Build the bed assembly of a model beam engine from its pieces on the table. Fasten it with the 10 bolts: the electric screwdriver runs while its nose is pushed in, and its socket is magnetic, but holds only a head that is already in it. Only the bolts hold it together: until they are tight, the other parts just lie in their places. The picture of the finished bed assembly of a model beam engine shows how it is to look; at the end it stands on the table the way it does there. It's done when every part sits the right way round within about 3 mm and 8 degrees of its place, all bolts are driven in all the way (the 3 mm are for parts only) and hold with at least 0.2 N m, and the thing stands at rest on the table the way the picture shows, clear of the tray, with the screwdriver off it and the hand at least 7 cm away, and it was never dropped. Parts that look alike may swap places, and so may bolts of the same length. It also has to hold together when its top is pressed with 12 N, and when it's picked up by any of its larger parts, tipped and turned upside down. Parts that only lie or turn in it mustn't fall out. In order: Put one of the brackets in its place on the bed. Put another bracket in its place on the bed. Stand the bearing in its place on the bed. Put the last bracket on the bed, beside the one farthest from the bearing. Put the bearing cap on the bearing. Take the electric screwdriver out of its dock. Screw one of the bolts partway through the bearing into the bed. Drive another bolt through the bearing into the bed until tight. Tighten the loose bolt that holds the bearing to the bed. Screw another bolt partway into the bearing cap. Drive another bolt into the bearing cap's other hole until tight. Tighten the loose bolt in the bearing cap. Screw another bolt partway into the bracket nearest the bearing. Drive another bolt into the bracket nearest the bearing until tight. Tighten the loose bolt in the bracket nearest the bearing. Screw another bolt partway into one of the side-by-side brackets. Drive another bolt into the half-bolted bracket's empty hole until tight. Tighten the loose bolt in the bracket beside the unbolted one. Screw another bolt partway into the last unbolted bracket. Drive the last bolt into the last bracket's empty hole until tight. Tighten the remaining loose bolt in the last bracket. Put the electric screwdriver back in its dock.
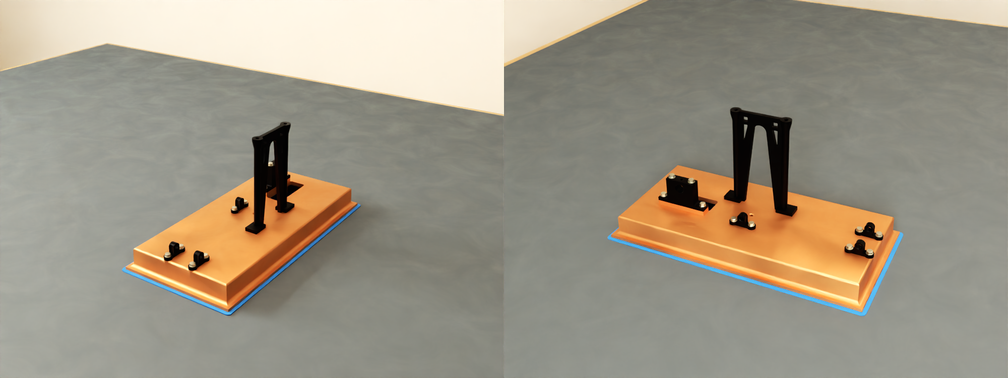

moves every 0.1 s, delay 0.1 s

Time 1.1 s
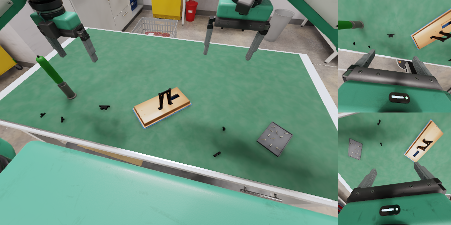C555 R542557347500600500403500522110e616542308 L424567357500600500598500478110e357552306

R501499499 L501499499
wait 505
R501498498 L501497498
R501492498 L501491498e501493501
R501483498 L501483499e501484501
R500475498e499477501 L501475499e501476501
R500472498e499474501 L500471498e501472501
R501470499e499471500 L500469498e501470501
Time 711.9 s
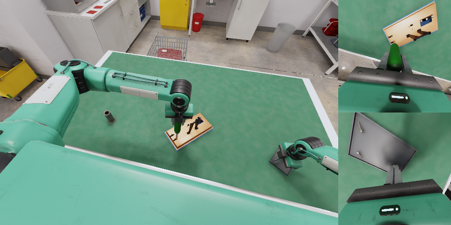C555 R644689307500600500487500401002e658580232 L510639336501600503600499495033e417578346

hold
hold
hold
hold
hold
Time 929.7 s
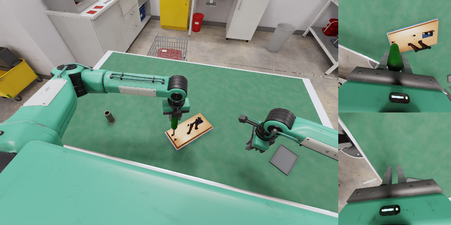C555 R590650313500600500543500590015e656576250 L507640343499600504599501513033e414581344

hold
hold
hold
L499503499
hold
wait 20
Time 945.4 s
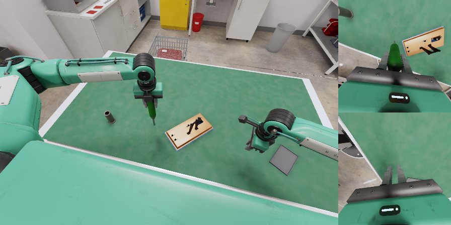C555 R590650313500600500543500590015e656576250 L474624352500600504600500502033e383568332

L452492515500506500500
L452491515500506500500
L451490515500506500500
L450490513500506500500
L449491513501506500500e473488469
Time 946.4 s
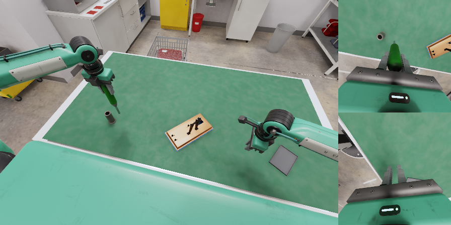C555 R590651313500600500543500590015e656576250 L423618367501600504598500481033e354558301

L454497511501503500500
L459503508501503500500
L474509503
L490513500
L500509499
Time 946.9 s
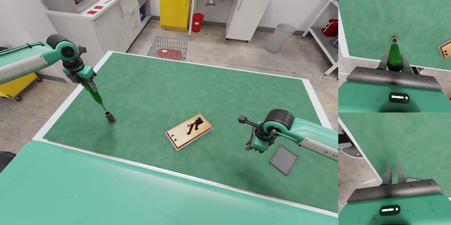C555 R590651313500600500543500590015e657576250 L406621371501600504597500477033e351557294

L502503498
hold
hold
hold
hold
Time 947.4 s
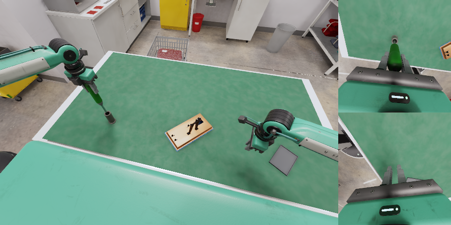C555 R590651313500600500543500590015e656576250 L406622371501600504597500477033e350557294

hold
L501497499
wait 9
L501502499
L501508499
L501515499
L501520500
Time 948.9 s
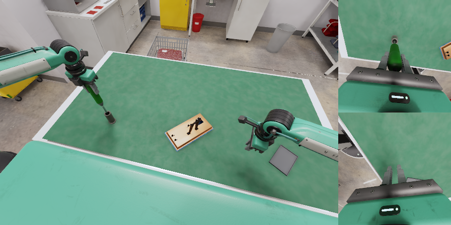C555 R590651313500600500543500590015e656576250 L406625371501600504597500477033e351558295

L501524500
L502525500
L502524499
L501521498
L500516497
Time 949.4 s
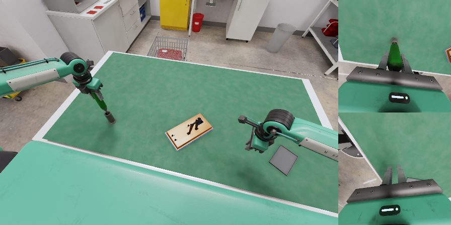C555 R590651313500600500543500590015e656576250 L407637372501600504597500477033e352561296

L499510498
L499505498
L500501499
hold
hold
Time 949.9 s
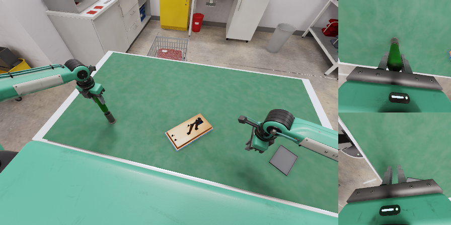C555 R590651313500600500543500590015e656576250 L406644371501600504597500477033e352562297

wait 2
L501499498
L501501497
L501501497
L500500498
L500500499
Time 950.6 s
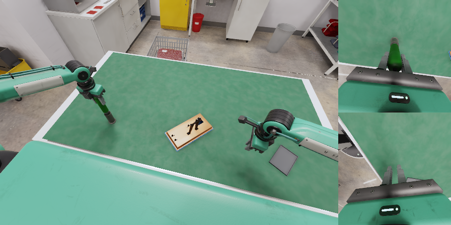C555 R590651313500600500543500590015e656576250 L406645371501600504597500477033e352562297

L500500499
L500500499
L500500498
L501500498
L501500498
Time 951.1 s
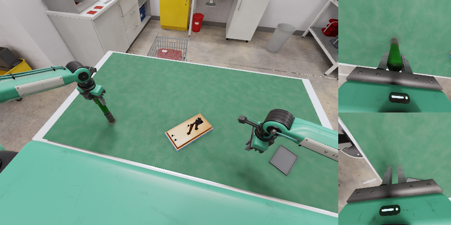C555 R590651313500600500543500590015e656576250 L406646371501600504597500477033e352563297

L500501499
L500501499
hold
L500498499
hold
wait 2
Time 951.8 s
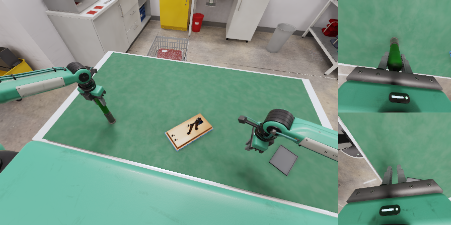C555 R590651313500600500543500590015e656576250 L406647371501600504597500477033e352563297

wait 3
L500499499500500500523
L500499499501500500500
L500496498
L500486497
L500474498
L500462498
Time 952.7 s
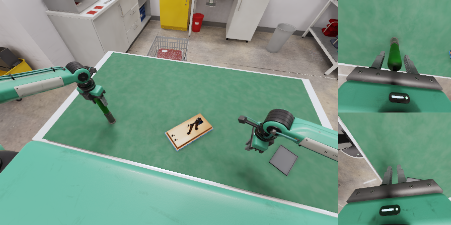C555 R590651313500600500543500590015e656576250 L406643370502600505597500477056e352561296

L500456499
L500455500
L500460499
L500469499
L500480499
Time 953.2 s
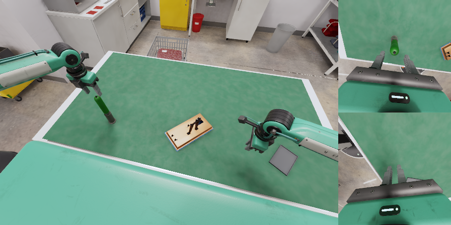C555 R590651313500600500543500590015e656576250 L406622370501600505597500477056e350557293

L500491499
hold
L501499499
hold
hold
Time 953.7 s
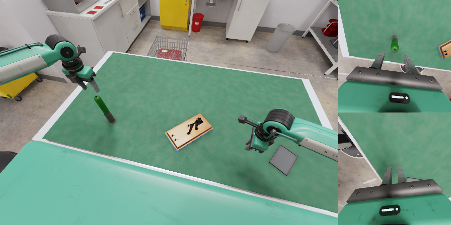C555 R590651313500600500543500590015e656576250 L406619371501600505597500477056e350557293

hold
hold
hold
hold
hold
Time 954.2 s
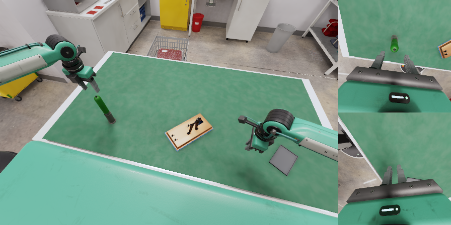C555 R590651313500600500543500590015e656576250 L406619371501600505597500477056e350557293

done
